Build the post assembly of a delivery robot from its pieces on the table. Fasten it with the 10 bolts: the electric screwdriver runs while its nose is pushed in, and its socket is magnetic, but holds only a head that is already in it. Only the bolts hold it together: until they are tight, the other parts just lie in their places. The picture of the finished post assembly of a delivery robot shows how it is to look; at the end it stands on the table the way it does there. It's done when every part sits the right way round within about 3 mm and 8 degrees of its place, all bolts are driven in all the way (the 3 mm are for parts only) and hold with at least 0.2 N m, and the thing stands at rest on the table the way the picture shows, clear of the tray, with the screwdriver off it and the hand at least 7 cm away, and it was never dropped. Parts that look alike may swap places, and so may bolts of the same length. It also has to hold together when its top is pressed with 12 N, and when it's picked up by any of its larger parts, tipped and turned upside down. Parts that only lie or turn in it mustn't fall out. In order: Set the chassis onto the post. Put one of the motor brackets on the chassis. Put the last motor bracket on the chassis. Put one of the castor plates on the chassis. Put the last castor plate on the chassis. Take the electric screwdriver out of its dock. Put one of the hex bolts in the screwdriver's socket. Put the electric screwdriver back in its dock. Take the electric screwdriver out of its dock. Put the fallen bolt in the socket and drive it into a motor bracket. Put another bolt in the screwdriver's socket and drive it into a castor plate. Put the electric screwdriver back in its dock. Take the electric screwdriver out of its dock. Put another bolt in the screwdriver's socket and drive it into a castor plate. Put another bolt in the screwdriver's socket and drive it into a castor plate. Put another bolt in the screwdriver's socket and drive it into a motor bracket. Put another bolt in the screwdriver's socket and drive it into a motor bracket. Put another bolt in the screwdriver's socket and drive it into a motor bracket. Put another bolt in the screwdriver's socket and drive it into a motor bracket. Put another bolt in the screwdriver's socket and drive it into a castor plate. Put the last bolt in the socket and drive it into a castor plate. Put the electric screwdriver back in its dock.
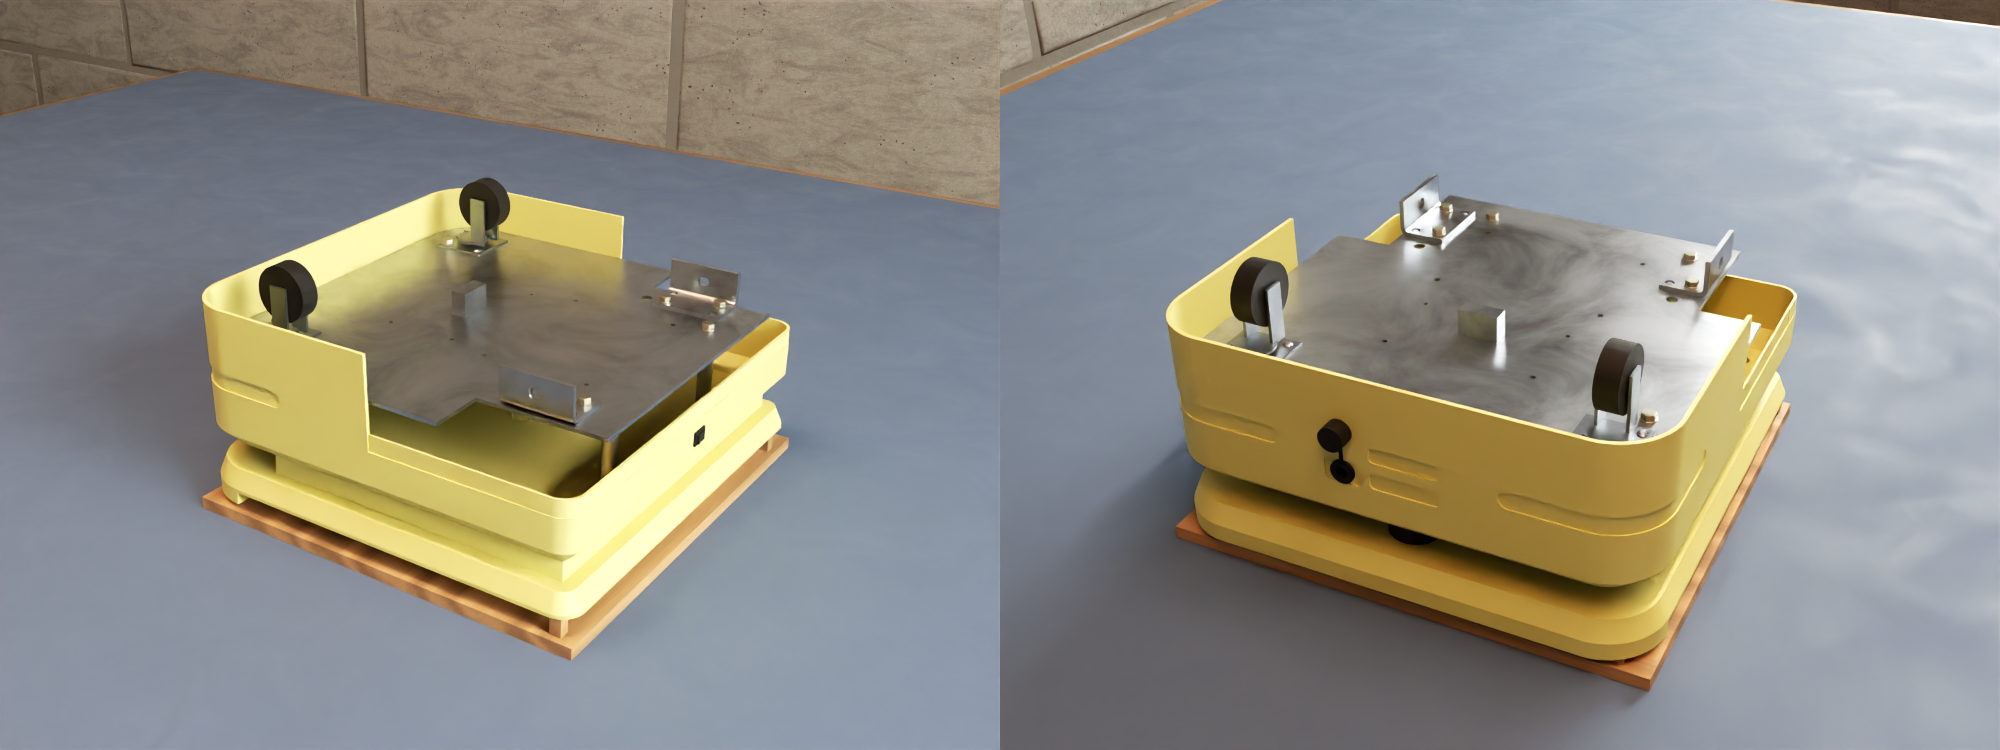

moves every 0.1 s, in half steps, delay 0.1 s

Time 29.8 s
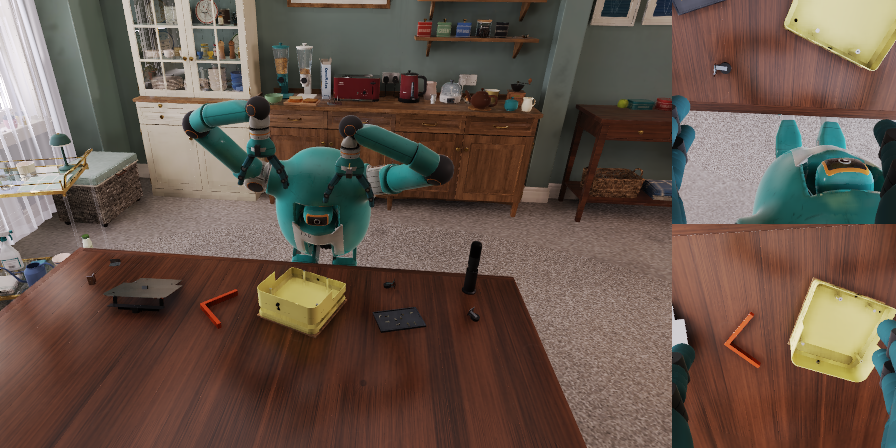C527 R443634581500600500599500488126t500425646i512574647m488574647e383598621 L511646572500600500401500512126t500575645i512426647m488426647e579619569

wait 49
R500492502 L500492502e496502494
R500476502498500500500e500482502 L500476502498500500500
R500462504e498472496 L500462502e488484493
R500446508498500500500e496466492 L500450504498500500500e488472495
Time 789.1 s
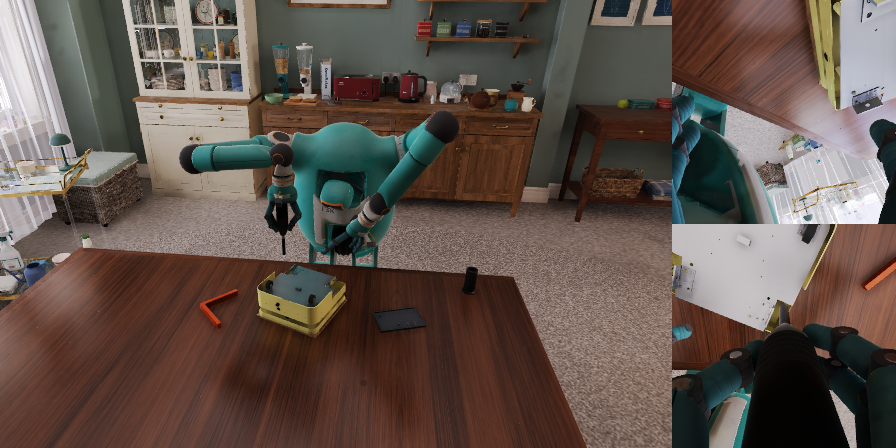C527 R460663560498600502400498501021t500481646i512521646m488517647e390615581 L506694577451585520430476433126t500572646i512429647m488429647e571580555

L525516510500468448500
L532514506492466450500
L534514501488466455500
L529524494486472464500
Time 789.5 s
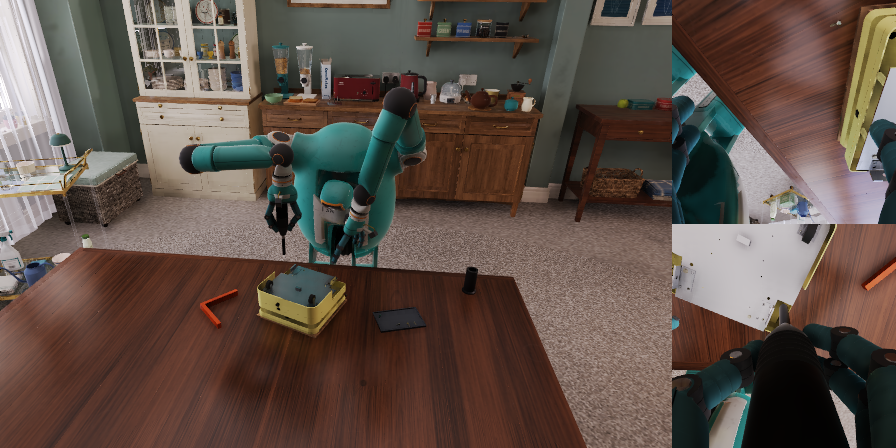C527 R460663560498600502400498501021t500481646i512521646m488517647e390615581 L512697579483597514445502417126t500572646i512429647m488429647e542568568

L520536487488480472500
L507546487494490485500
L497546490
L496536493
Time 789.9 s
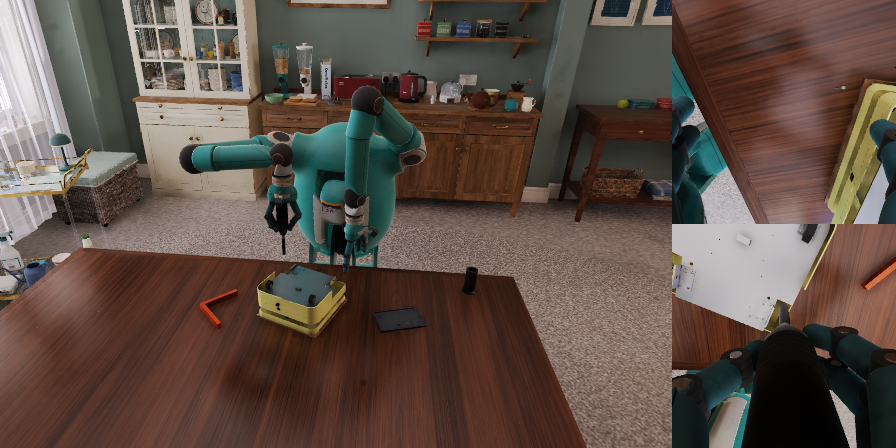C527 R460663560498600502400498501021t500481646i512521646m488517647e390615581 L517704577502600505460505409126t500572646i512429647m488429647e522572577

L497522495
L499510498
hold
hold
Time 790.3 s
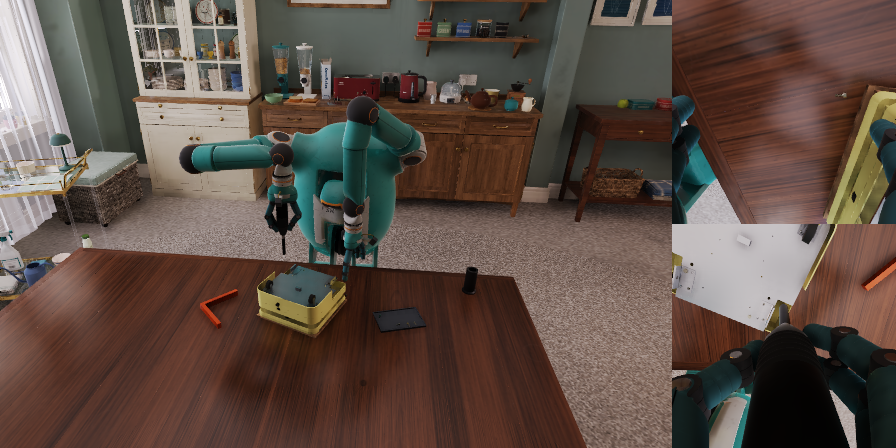C527 R460663560498600502400498501021t500481646i512521646m488517647e390615581 L516710575502600505459505409126t500572646i512429647m488429647e520577575

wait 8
L500502500
L500508500
L501520502
L501532502
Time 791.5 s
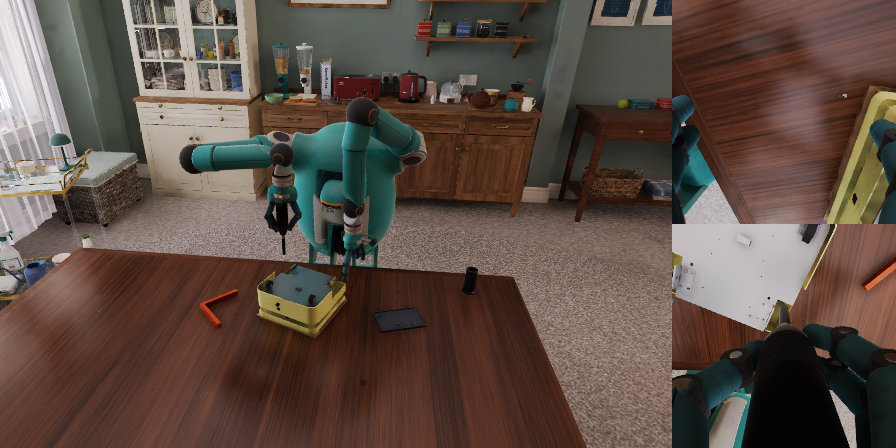C527 R460663560498600502400498501021t500481646i512521646m488517647e390615581 L516711575502600505459505409126t500572646i512429647m488429647e520578574

L500536500
L502538499
L502536499
L500534500
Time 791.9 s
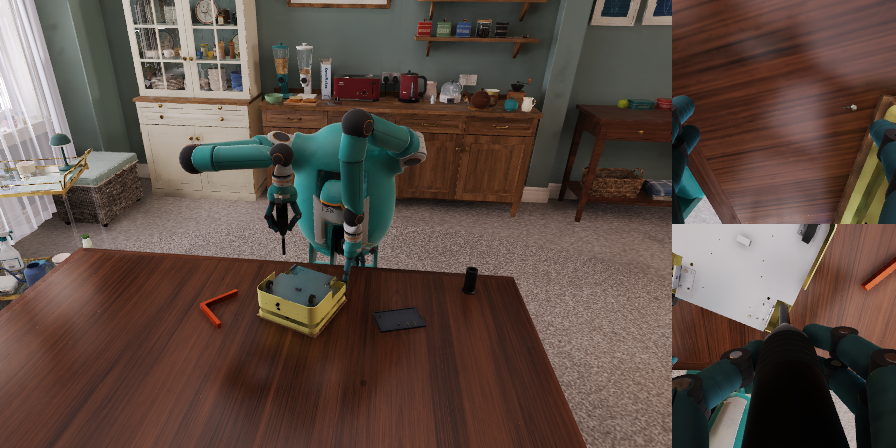C527 R460663560498600502400498501021t500481646i512521646m488517647e390615581 L516719575502600505459505409126t500572646i512429647m488429647e516585572

L500528500
L500518500
L500510500
L500506500
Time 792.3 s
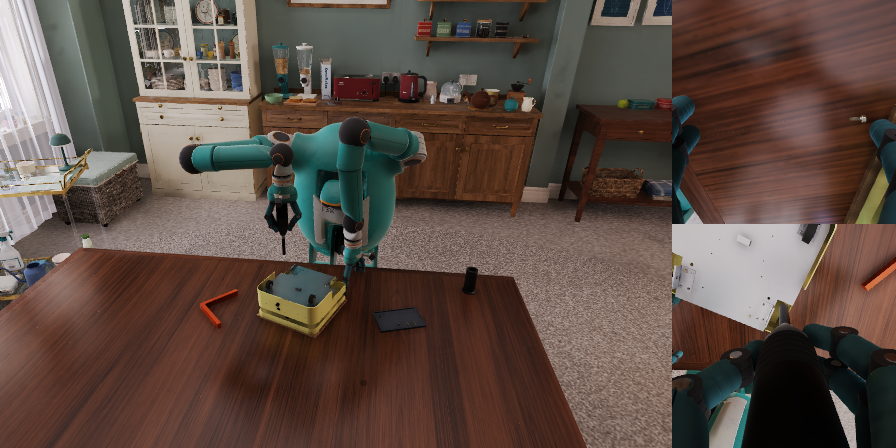C527 R460663560498600502400498501021t500481646i512521646m488517647e390615581 L516725575502600505459505409126t500572646i512429647m488429647e514591570

hold
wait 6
L500502500
hold
hold
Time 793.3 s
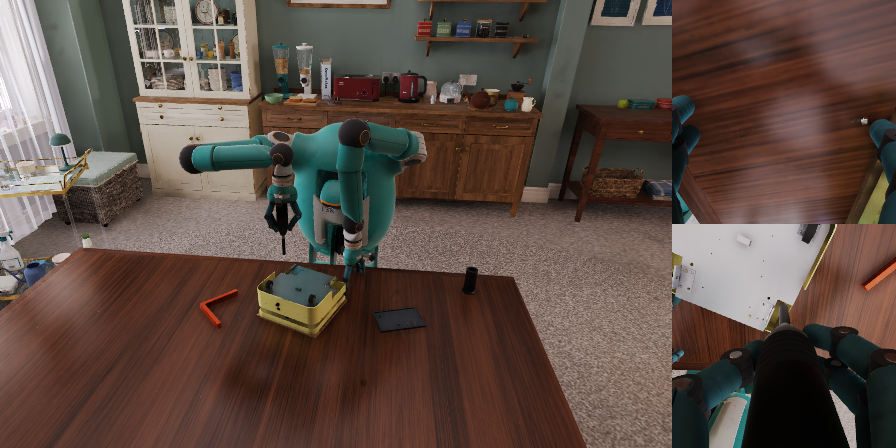C527 R460663560498600502400498501021t500481646i512521646m488517647e390615581 L516725575502600505459505409126t500572646i512429647m488429647e514592570

L500502500
hold
hold
L500502500
hold
